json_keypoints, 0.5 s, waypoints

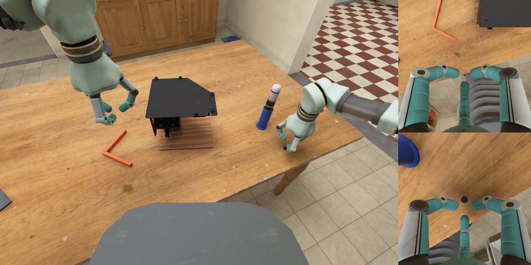R 526 -352 40, 0 0 -100, -77 -64 0, 28, tips 0 -21 132, 19 11 132, -19 11 132. L 429 199 300, 0 0 -100, 53 -84 0, 23, tips 0 20 132, 17 -10 133, -17 -10 133. Base. Camera 103 -1 623, 63 -1 -77, -1 -100 0
{"right": {"points": [525.5, -351.9, 159.6, 544.2, -336.6, 39.6, 507.6, -367.3, 39.5], "thumb": [0.0, -21.4, 132.1], "index": [19.2, 10.6, 132.4], "middle": [-19.3, 11.2, 132.2]}, "left": {"points": [429.7, 199.2, 420.0, 441.0, 180.5, 300.0, 417.8, 217.0, 300.0], "thumb": [0.0, 19.5, 132.3], "index": [17.1, -9.8, 132.7], "middle": [-17.0, -9.9, 132.7]}, "base": [0.0, 0.0, 0.000]}

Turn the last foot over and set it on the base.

{"right": {"points": [524.9, -351.4, 117.1, 543.4, -336.0, -2.8, 507.0, -366.6, -2.9], "thumb": [0.0, -20.6, 132.2], "index": [19.3, 10.6, 132.3], "middle": [-19.4, 11.3, 132.1]}, "left": {"points": [429.7, 199.1, 420.0, 440.9, 180.6, 300.0, 418.0, 216.8, 300.0], "thumb": [0.0, 19.5, 131.7], "index": [16.7, -10.2, 132.1], "middle": [-16.6, -10.2, 132.0]}}
